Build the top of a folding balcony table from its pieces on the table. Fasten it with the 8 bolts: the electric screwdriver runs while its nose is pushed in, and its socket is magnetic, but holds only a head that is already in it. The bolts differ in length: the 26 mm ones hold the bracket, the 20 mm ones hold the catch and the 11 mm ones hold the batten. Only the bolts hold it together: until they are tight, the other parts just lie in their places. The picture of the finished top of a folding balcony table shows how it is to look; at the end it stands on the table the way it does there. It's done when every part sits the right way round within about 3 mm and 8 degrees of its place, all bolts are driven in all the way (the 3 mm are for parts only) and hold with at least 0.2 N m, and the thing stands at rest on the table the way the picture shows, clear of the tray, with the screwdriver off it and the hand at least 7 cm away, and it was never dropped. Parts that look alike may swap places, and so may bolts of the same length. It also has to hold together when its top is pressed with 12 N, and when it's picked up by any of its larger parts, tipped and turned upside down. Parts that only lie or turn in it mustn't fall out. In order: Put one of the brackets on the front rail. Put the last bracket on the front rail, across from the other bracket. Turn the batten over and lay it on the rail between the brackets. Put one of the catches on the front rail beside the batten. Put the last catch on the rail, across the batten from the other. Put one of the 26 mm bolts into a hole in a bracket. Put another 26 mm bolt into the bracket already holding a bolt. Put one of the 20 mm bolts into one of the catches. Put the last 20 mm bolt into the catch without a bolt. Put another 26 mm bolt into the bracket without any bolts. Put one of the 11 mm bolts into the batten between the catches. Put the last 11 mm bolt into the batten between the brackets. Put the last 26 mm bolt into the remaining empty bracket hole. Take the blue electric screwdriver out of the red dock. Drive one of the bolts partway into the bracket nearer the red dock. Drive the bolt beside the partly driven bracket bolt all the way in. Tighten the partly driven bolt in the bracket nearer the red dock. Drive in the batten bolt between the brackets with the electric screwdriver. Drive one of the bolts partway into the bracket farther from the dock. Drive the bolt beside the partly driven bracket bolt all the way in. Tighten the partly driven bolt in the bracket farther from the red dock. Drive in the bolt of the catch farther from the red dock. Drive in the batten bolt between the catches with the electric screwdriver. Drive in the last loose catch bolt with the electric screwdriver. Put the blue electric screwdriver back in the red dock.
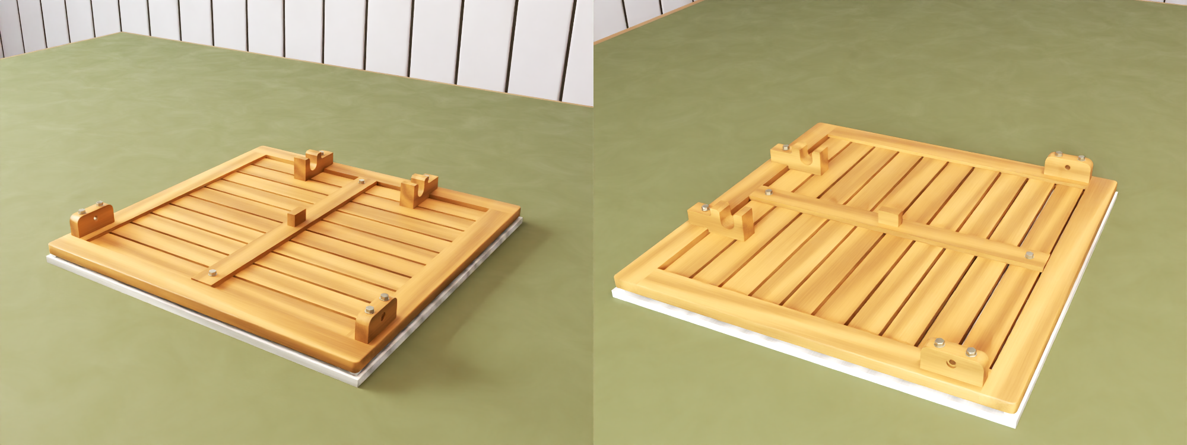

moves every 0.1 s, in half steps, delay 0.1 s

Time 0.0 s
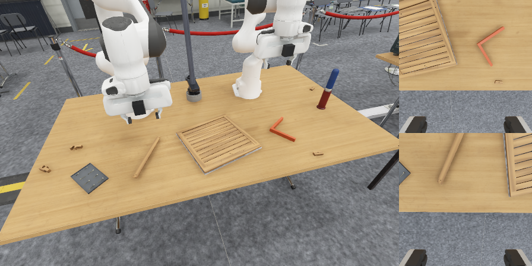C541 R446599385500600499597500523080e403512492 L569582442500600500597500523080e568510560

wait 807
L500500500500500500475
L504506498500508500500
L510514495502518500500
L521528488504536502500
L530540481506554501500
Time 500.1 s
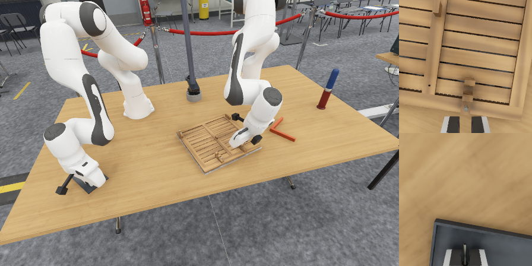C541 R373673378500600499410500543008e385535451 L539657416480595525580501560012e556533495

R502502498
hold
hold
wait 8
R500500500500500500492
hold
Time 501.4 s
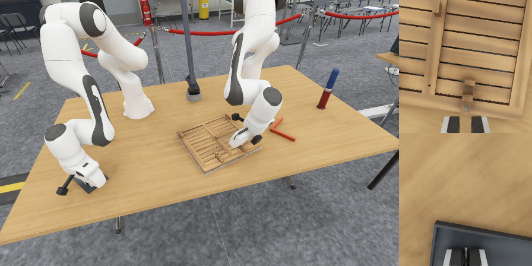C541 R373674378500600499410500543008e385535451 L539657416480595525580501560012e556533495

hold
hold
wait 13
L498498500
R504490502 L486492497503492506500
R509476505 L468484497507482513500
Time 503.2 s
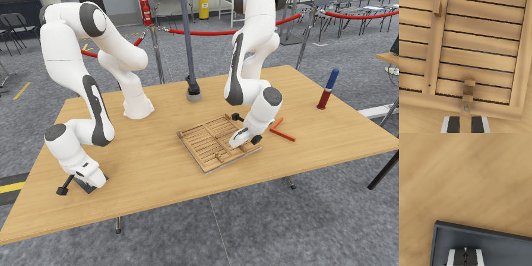C541 R373674378500600499410500543002e385535451 L538657416480595525580501560012e556532495

R519458506 L441474496512468523500
R531448511500504498500 L417466496517456532500
R552450515501512492500 L403458494520448538500
R568462521503518486500 L403456492520446540500
R585476528502524482500 L405456491520446540500
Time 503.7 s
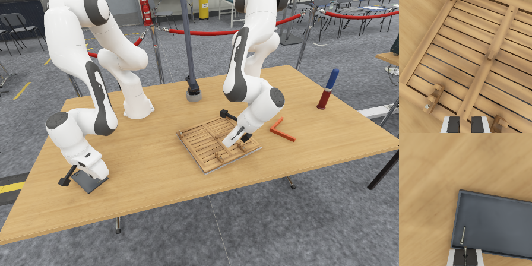C541 R382663381503600499413503548002e388528458 L520649415449582525553508585012e558532495

R594484531504528478500e519480524 L407460491520448538500
R600488534506530475500 L407464493518450536500
R602488532506530475500 L409468495518454534500
R601484530506530477500 L419484498513466527500
R600484530508530477500 L432502501508480517500
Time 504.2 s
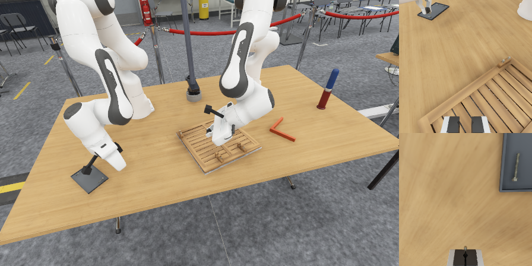C541 R407659389523597498430517570002e392523465 L496639414419558507509502600012e558531496

R596484531510528477500 L452514503503490508500
R592488533510526477500 L470514503
R594488535512526477500 L488508501
R598488534514526477500
R600488534514526477500
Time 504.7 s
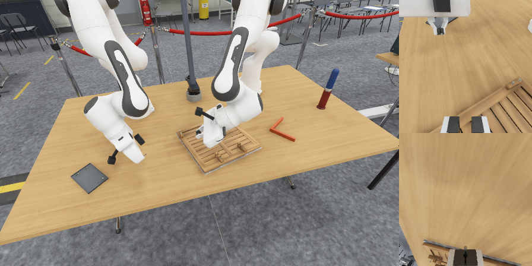C541 R432655397542591498455522587002e396520469 L487642414416554502503500600012e555533494

R602488534516526476500
R602486534516526476500
R602484532518524476500 L500502500
R600484530518524476500
R599482528520524476500
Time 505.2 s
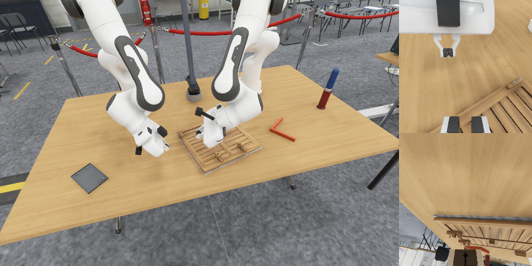C541 R458651406559581498482516597002e401520470 L487642414416554502503500600012e555533494

R598482530520522476500
R591484529518520478500
R571488523514514482500
R546492518511508487500
R521496508505504493500
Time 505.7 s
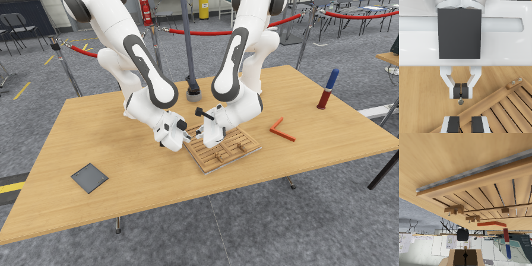C541 R480647413572569498501502600002e404521467 L487642414416554502503500600012e555533494

hold
hold
hold
hold
hold
R500500500
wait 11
L496500498
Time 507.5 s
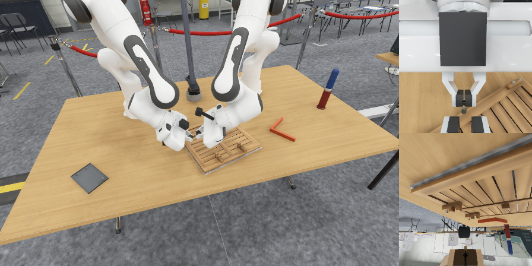C541 R482647414574568498503501600002e405522467 L487642414416554502503500600012e555533494

L492502499
L490504499
L490506499
L490504499
L490504499
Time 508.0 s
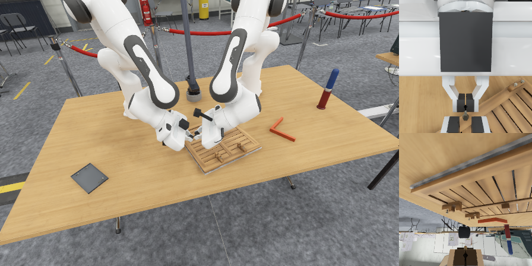C541 R482647414574568498502501600002e405522467 L485643414416554502503500600012e555534494

L494502499
L496504500
hold
hold
L498500500
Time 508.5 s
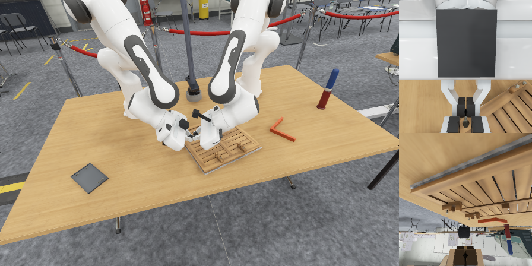C541 R482647414574568498502501600002e405522467 L483644414416554502503500600012e554535493

L498500500500500500488
hold
hold
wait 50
R500500500500500500514
R500500500500500500507
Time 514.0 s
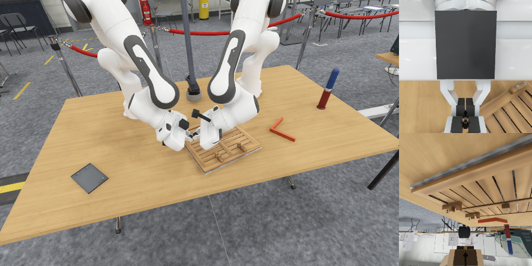C541 R482647414574568498503501600002e405522467 L483644414416554502503500600006e554535493

hold
hold
R498498500
R490498501
R474498501 L502500504500502500500
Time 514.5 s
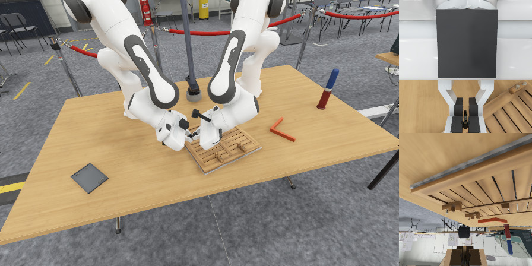C541 R481647414574568498502501600007e405522467 L483644414416554502503500600006e554535493

R451498497498496504500 L510500517498504496500
R431498493495490509500 L521500534497508490500
R412502489493484513500 L536502559494514484500
R398508486492478517504 L550504577494520479500
R396512482490476521500 L557506587493524475500
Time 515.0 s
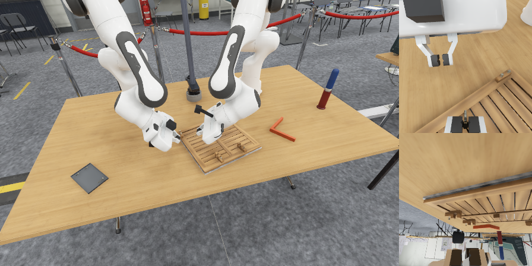C541 R465647412569573501494504600007e402518472 L489644423421560506510503599006e555531497

R396512480488474521500 L557506589493524475500
R395510478488474521500 L555506591493524475500
R391510479490476523500 L556506593493524473500
R392510481490476523500 L555508591493526473500
R390510481488476523500 L557510587493524473500
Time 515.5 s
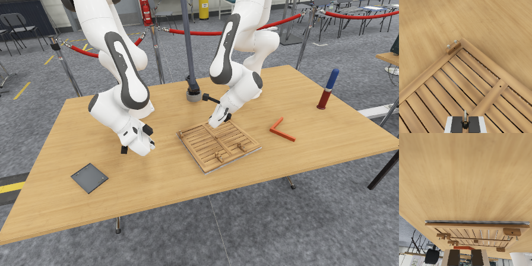C541 R437650407552585508469510595011e398517475 L503645446438577516531505595006e557520512

R389510479488476523500 L557510587491524473500
R387510477488476523500 L555508589491524473500
R389510477488474521500 L557506591493524473500
R393510479490474521500 L557508587493524475500
R393512479490476523500 L552514577494520479500
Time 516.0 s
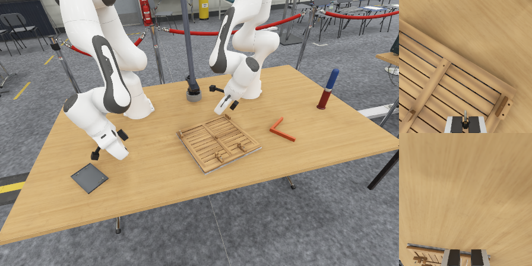C541 R408652402533594509446511583011e392517475 L518648469461590520552503586006e561513528

R391512477488476523500 L542524562496516482500
R391510475486476521500 L528536543
R391508477488476521500 L517542528499504494500
R391508479488476523500 L510536519
R395508478488476523500 L505524512
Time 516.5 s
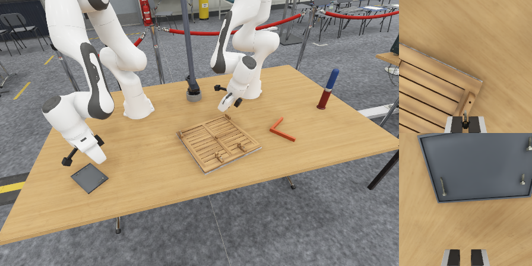C541 R380655397513599505427506568011e386519472 L527655481473594521560500580006e561512533

R403518480490480519500 L502512504
R416532482491484513500
R434546484495490509500
R453552489
R471544493
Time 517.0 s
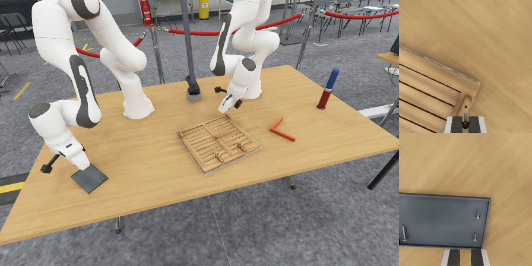C541 R358662393500600500417500556011e379524466 L527658482473594520560500580006e560513530

R483532496
R494514497
hold
R500500500
hold
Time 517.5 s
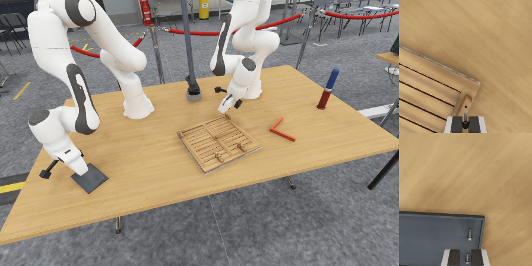C541 R355668392499600499417500556011e376528461 L527658482473594520560500580006e560513530

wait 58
L500502502
L500506502
L498508504
L498506502
L500506502
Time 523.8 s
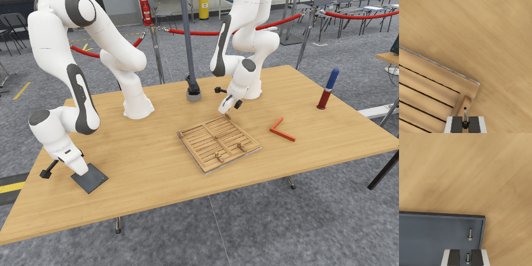C541 R355668392499600499417500556011e376528461 L527659482473594520560500580006e559513529

L500506500
L500506500
L500504500
L500506500
L500508500
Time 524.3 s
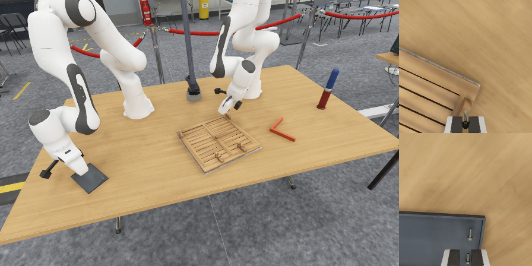C541 R355668392499600499417500556011e376528461 L527660483473594520560500580006e559514527

L500510500
L500510500
L500512500
L500512500
L500510500
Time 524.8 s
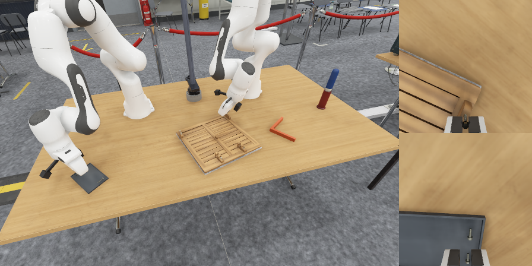C541 R355668392499600499417500556011e376528461 L527663483473594520560500580006e557515524

L500506500
L500506500
hold
L500504500
L500504500
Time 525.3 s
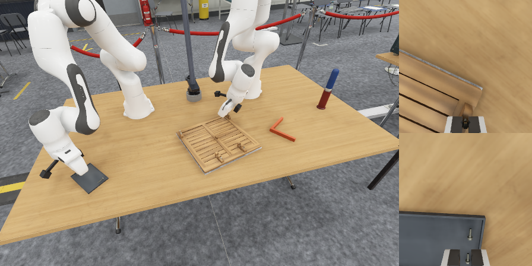C541 R355668392499600499417500556011e376528461 L527664483473594520560500580006e556516522

hold
L500500500
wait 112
L500500500500500500514
L500500500500500500506
hold
hold
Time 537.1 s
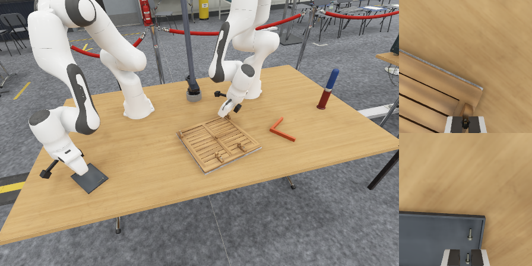C541 R355668392499600499417500556011e376528461 L527664483473594520560500580007e556516522

hold
R500504502502500504500 L500496500
R498510504505502508500 L500492500
R499516506507502509500 L500478500
R495518507509504513500 L500462500
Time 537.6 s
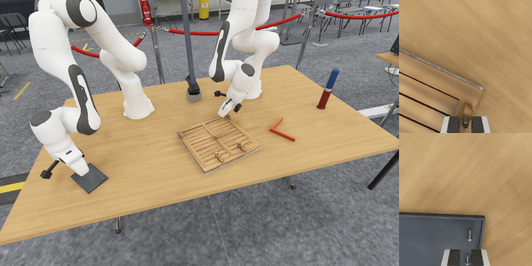C541 R355669392497600501418497557011e377529460 L527664483473594520560500580012e557516523

R496516504507502511500 L500460500
R498514504505502508500 L500468500
R498510502 L500482500
R502506500 L500492500
R502504500
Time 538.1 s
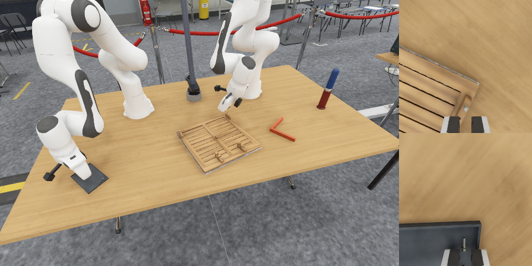C541 R354673394490599506420488558011e380531456 L527656482473594520560500580012e561512533

R502504502
hold
hold
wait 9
R502500498
hold
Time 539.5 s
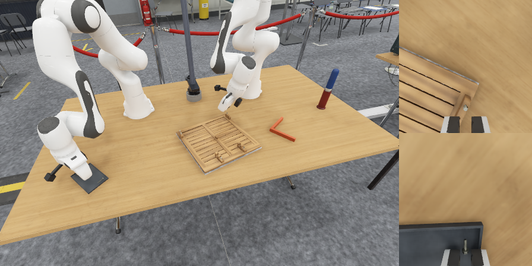C541 R354673394490599506419488558011e380531456 L527656483473594520560500580012e561512533

R504500498
R504500498
R504500498
R504500498
hold
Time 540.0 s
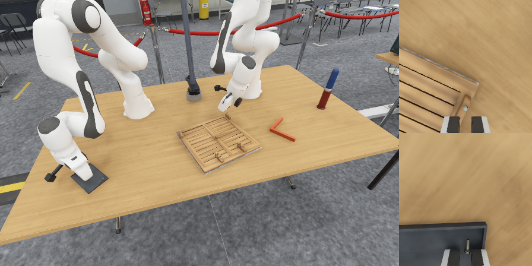C541 R355673393490599506419488558011e381532455 L527656483473594520560500580012e561512533

R502502498
hold
hold
R500498500
hold
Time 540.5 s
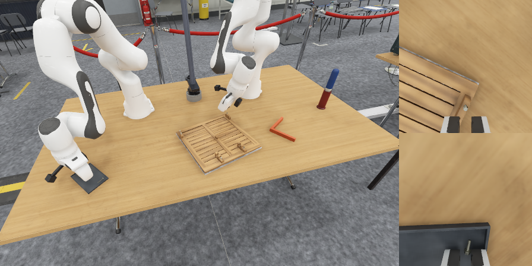C541 R355674393490599506419488558011e381532455 L527656483473594520560500580012e561512533

hold
hold
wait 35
R500500498498500496500
R500500498493500491500
R498500498491500487500
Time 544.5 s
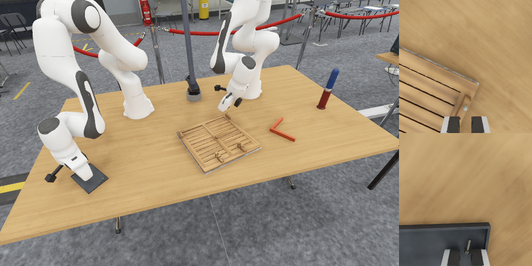C541 R355674393492600505419490558011e380532455 L527656483473594520560500580012e561512533

R498500498491500487500
R498500498493500491500
hold
R500502498
hold
